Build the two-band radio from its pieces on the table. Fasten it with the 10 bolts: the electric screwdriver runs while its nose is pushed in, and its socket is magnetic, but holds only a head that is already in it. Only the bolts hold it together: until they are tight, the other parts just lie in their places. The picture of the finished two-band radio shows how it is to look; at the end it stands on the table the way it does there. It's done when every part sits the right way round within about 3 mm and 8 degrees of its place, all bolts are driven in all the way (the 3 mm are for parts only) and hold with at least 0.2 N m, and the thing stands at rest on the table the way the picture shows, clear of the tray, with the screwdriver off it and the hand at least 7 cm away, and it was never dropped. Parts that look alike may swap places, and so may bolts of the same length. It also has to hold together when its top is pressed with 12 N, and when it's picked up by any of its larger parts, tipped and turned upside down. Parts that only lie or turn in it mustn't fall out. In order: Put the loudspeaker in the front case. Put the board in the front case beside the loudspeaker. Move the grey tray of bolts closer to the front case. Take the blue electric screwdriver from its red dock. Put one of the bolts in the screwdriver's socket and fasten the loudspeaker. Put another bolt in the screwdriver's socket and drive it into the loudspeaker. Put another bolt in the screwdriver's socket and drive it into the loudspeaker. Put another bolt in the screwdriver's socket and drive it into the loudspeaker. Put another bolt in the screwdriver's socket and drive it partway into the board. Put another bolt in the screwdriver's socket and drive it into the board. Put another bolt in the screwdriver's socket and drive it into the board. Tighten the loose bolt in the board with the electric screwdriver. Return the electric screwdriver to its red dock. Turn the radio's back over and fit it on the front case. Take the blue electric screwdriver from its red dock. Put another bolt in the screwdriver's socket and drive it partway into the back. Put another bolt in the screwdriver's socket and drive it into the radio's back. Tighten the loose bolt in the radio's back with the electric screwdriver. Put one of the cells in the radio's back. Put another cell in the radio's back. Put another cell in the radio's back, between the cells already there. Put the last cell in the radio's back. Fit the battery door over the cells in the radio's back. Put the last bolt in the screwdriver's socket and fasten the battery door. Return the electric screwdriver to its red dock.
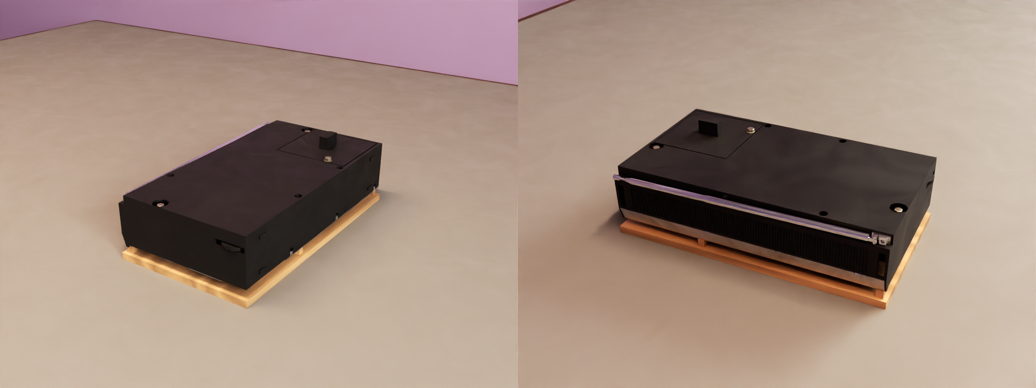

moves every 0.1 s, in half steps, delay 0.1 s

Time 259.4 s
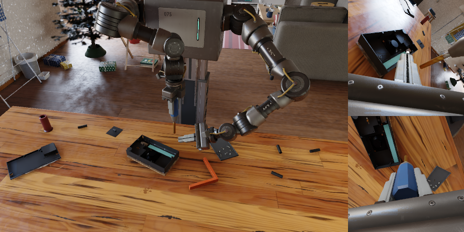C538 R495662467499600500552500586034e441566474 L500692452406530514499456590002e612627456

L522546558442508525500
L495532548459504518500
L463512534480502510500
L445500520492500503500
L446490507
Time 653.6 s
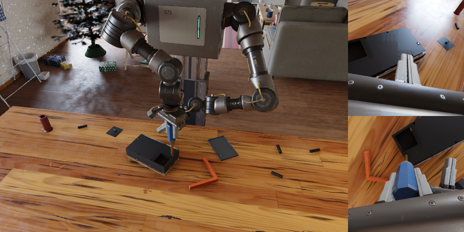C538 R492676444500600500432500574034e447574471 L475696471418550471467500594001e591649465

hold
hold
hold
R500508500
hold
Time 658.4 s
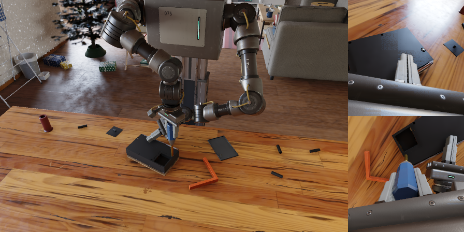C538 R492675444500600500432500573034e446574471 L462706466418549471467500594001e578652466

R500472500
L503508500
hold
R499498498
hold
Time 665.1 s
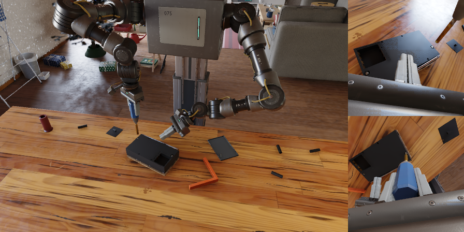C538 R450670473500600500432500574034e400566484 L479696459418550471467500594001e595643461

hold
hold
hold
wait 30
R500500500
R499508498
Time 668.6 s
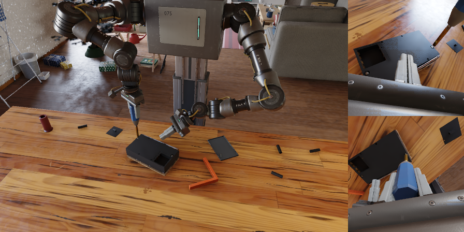C538 R450673473500600500432500574034e400569484 L479696459418550471467500594001e595643461

R499512498
R499510498
R500504500
hold
R501500502
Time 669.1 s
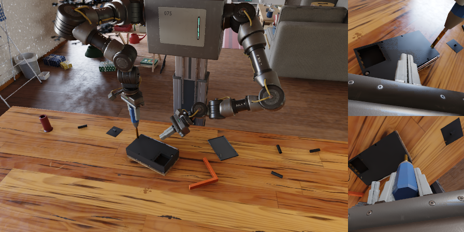C538 R449675472500600500432500574034e400571483 L479696459418550471467500594001e595643461

R500500503
hold
hold
R499498498
R502498499
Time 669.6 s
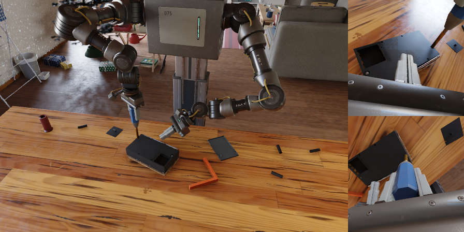C538 R449675473501600500432500574034e400571483 L479696459418550471467500594001e595643461

R503500500
R501500502498500501500
R498502501
R498506501
R499508498
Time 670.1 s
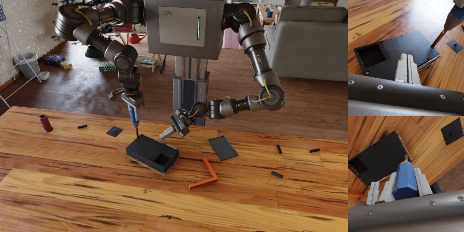C538 R450676473500600500432500573034e400571483 L479696459418550471467500594001e595643461

R500512500e505506496
R500512500
hold
R497508500
R497508500
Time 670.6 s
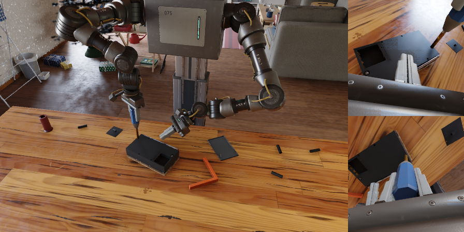C538 R450677473500600500432500573034e401572483 L479696460418550471467500594001e595643461

hold
hold
R500508500
hold
hold
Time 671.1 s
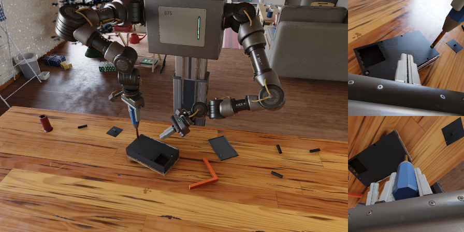C538 R450677473500600500432500573034e401572483 L479696460418550471467500594001e595643461

hold
hold
R499508498
L496502498
R498508501 L487508492
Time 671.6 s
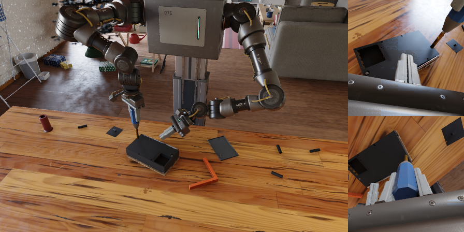C538 R450677473500600500432500573034e401572483 L479696460418550471467500594001e595643461

L473516487
L463522483e459506491
L458526483
L458526483
L463526487
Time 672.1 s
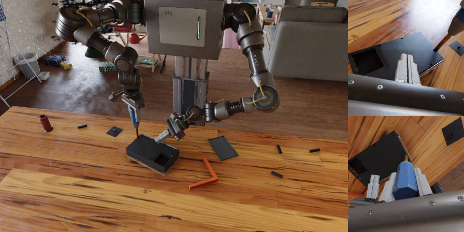C538 R450677473500600500432500573034e401572483 L471700456418550471467500594001e586645460

R498508501 L477518492
L489514495
R500508500 L495512496
L496512498
L497512500
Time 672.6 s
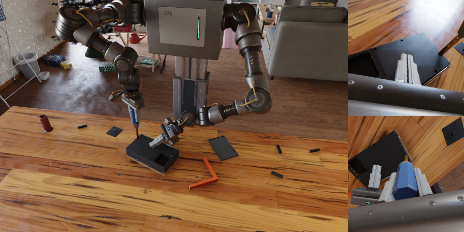C538 R450677473500600500432500573034e401573483 L467704455418550471467500594001e582646460

L500510500
L500510500
hold
hold
R499510498 L500508500
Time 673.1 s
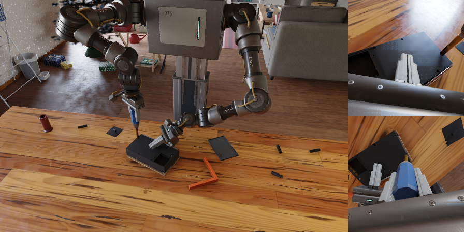C538 R450677473500600500432500573034e401573483 L466706455418549471467500594001e581647461

hold
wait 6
R500506500
R500498500
R499486498
R500478500
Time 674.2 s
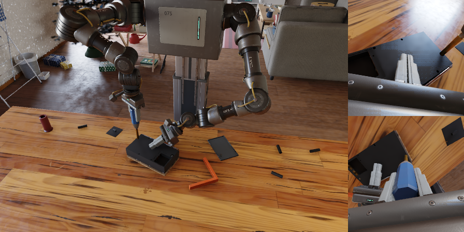C538 R450677473500600500432500573034e401572483 L466706455418549471467500594001e581647461

R500470500
R500462500
R499468498
hold
hold
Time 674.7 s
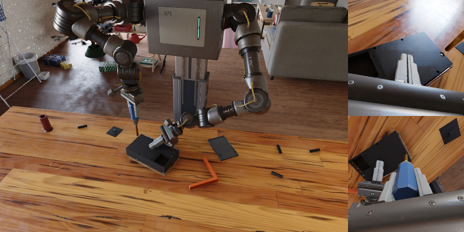C538 R450670473500600500432500574034e400567484 L466706454418549471467500594001e581647461

hold
hold
hold
hold
hold
R500498500
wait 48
R500494500 L504504502
R500480500e502480503 L511494505
R490464500 L520474508
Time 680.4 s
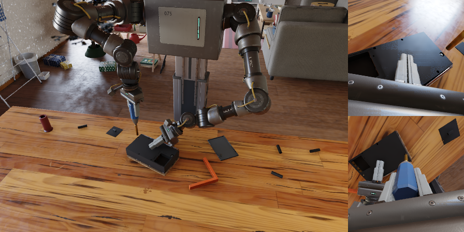C538 R449670473500600500432500574034e400567484 L466706454418549471467500594001e581647461

R469446498 L535446511
R440446499 L556436516
R408464500e427470560 L582444514502498499500
R392488502 L600466511505498496500
R391498500 L611486506509496496500
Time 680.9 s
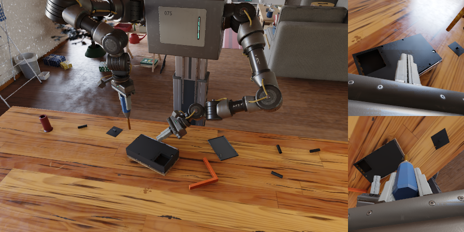C538 R436660473500600500432500574034e386558496 L480694457419551471466499594001e599639459

R407500501 L614498504516492495508e599456514
R433498499 L620506502520490493500
R458496501 L622506501523486491511
R483496500 L622508501529484489500
L622510501531480488504e579432520
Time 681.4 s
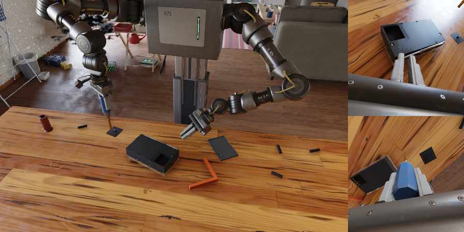C538 R418660473501600500432500574034e376559506 L509694458425560473458487590012e623627464

L619508500531480488500
L618508503529478486505
R500498500 L623510502531478485500
L622512505530476483504
L621512503528476484500
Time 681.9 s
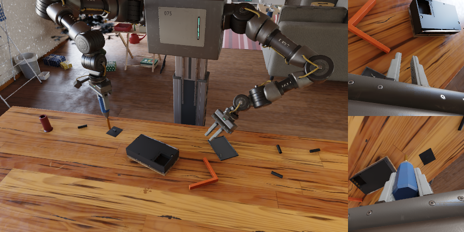C538 R418660473500600500432500574034e377559506 L539696458437574478440472575025e641611473

L620510505525476484505
L621508503525474484500
L620506505525472484505
L621504503524472482500
L622504505523472481504
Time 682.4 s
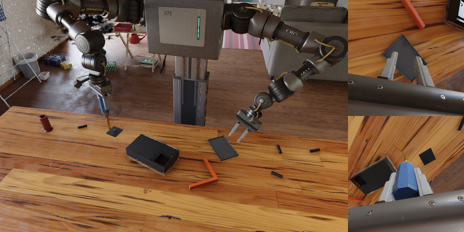C538 R418660473500600500432500574034e377559506 L566698459451585482423467554035e651601483

L622502505521472482500
L622504505521470482505
L621504503519470481500
L620506502518470480505
L622508501516470481500
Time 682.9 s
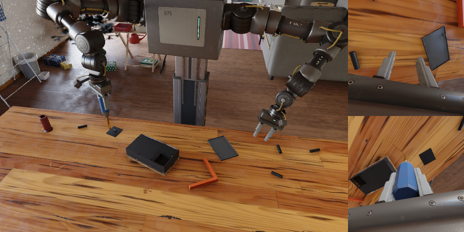C538 R418660473500600500432500574034e377559506 L597698461468594489408472527044e658592495

L622510501516470481504
L622510505515470479500
L621508503514470478505
L618504503510472480500
L618504503509474481504
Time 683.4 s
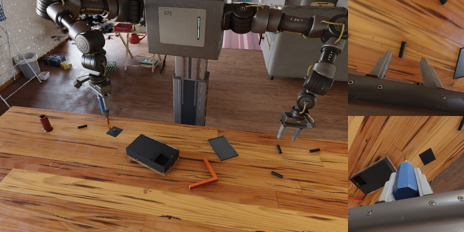C538 R418660473500600500432500574034e377559506 L627700461486599496401486498058e661589502

L620504505507478485500
L620508505506482488500
L615512505503488490500
L597522504503492493500
L568538502
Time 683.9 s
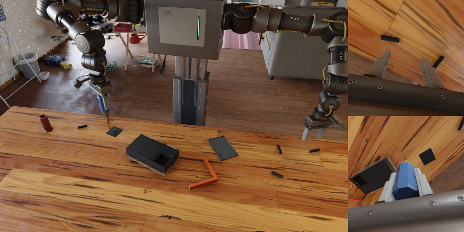C538 R418660473500600500432500574034e377559506 L656702462498600500402498480062e662587504

L539550499
L517546500
L506532501
L501514502
hold
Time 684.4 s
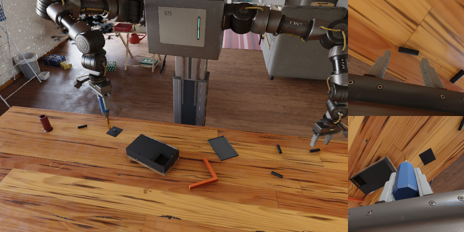C538 R418660472500600500432500574034e377559506 L667712462500600501402500479062e660592499

L500500500
hold
hold
hold
hold
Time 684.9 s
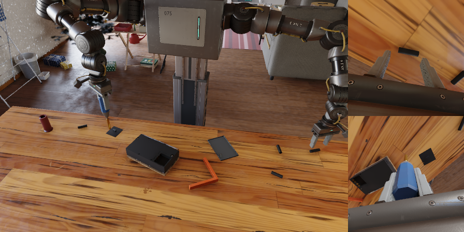C538 R418660473500600500432500574034e377559506 L666713462500600501402500479062e660593499

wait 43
L497508500
L494518499
L494526499
L496530498
L499526498
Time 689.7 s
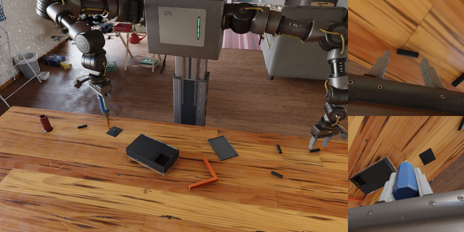C538 R418660473500600500432500574034e377559506 L666716462500600501402500479062e658596496

L500520500
L500510503
L498504501
hold
L500500500499500498460
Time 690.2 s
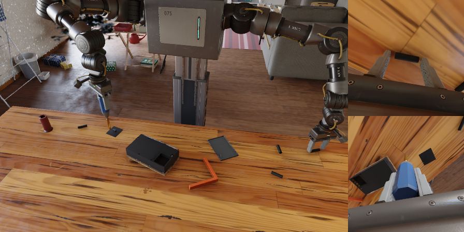C538 R418660473500600500432500574034e377559506 L665720462500600501402500479062e657597495

L500500500499500498460
L500500500500500500460
L500498500500500500460
L500498500500500500490
L501500502498500501490
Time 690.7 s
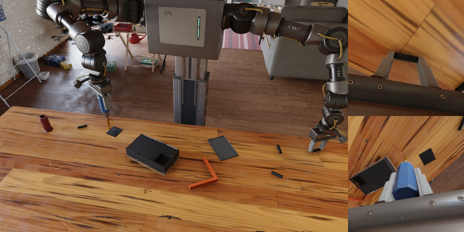C538 R418660473500600500432500574034e377559506 L665720462501600500402501479047e658597495

L501500502498500501490
L501500502500500500500
hold
hold
hold
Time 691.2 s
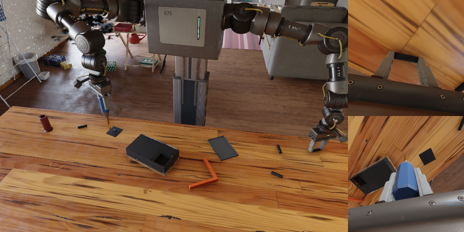C538 R418660473500600500432500574034e377559506 L665720462500600500402500479047e658597495

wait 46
R503498500 L500496500
R513498498499494498500 L500484500
R532500496496484495500 L497466500
R560502491491470491500 L484440499
R583506489489458488500 L464426499500500503500
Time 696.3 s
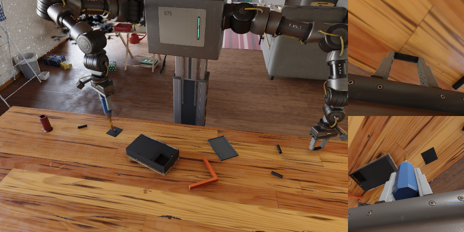C538 R422660472502600499427503569034e377559505 L665715462500600500402500479047e659595496

R604508486485448486500 L433430497500502507500
R613512485482444486500e537518459 L405446495502504513500
R615516485479444485500 L385460492502506520500
R615518485478444486500 L380466488501508529500
R617520487475444489500e549534455 L381466485500510534500
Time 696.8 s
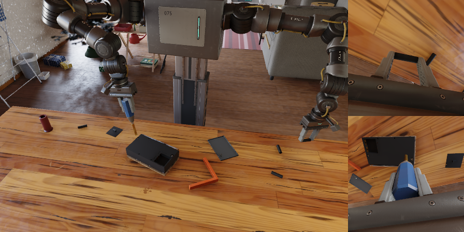C538 R451664468518598487405521524034e387566493 L642700460488599500402488482047e661588503

R617520487473444490500 L378464485499512540500
R615520488471446491500 L379462489498512541500
R612520488471448491500 L379462489499512543500
R609522487471448494500e561546461 L377462491497512544500
R607524487469450495500 L377462488496510542500
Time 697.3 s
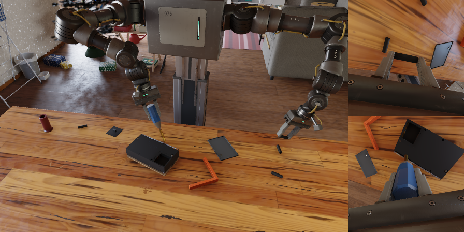C538 R476670465532592478406527478034e398575484 L615692457459591502409460491047e661588502

R608528486468452496500 L376460489495510544500
R608532486465454496500e564560473 L374458490495510544500
R607534484464454499500 L377458491493510542500e487512472
R605536485464456499500 L377456491493510542500
R595532485466460500500 L379450487491508541500
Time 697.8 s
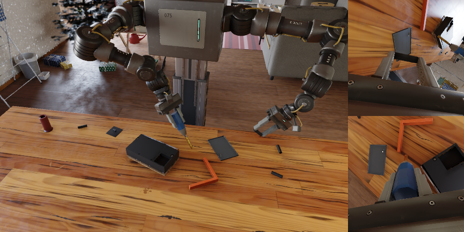C538 R506678460546583468427514433034e418591475 L582680454428569503431428502047e658591495

R582536490468466501500 L380458491492508540500
R561522493474474499500 L380454488491506541500
R539514496484484499500 L383454489491506541500
R516506498492492499500 L386456489491504539500
L385456487491504536500
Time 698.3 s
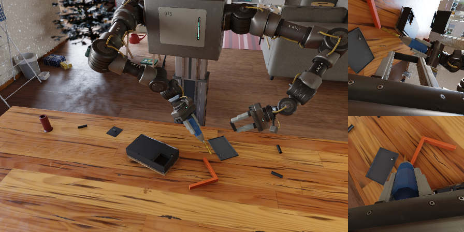C538 R520684458552577463442501419034e427600474 L556671452410544504456411511047e654597487

R498498501 L386460489493502527500
L390464496495500521500
L403472506
L416480517499500506500
L427486526
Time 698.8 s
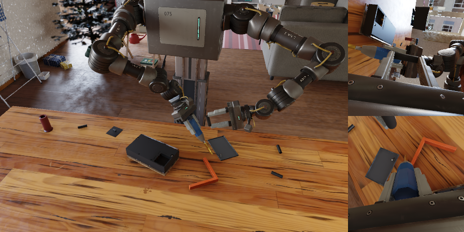C538 R520685458553577463442500418034e427601474 L529662451404528504473405515047e645607476

L435490530
R500498500 L451494528
L468496521
L484498512
hold
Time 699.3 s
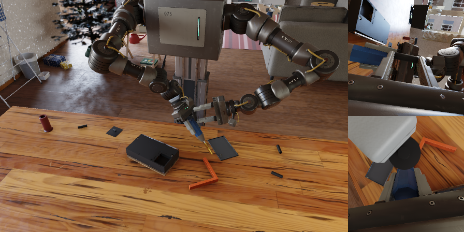C538 R520685458553577463442500418034e427601474 L517660457404527504474405515047e638612470

hold
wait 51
L503500498
L513500491
L527502476
L540504449499500498500
